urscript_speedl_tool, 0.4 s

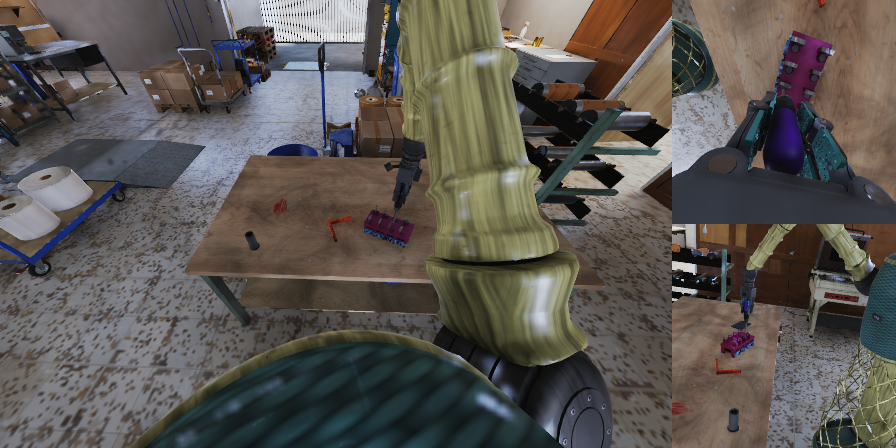R 260 582 698, -1 100 0, 47 0 88, 29. Base. Head -27 47. Camera 1618, 0 73 68, 100 0 0

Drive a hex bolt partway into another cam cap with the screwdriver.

speedl(in_tool([0.021, 0.028, 0.014, 0.00, 0.00, 0.00]), a=5)
rq_move(222)
set_base([0.000, 0.000, 0.000])
set_head([0.00, 0.00])
